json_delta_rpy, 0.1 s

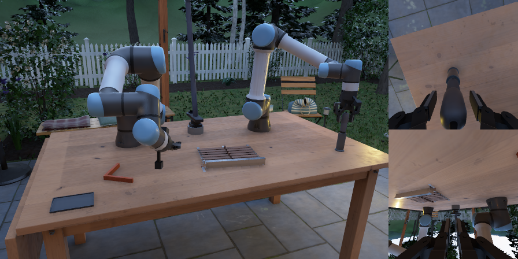R 604 -320 178, -74 43 -52, -51 -86 0, 11. L 511 650 181, 4 -1 -100, -26 -97 0, 60. Camera 1639 -570 612, -90 31 -32, 32 95 1

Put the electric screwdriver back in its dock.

{"right": {"grip": 0.12}, "left": {"grip": 0.71}}
